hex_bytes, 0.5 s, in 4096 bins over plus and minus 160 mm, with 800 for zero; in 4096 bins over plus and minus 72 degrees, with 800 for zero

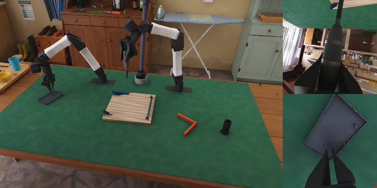R -646 878 1274, 1 100 0, -97 1 -25, 12. L -105 589 1189, -50 50 -70, 81 0 -58, 35. Camera 916, 0 58 82, 100 0 0

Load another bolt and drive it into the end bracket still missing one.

7F97FC83980080080AD78800800800800800800AB0
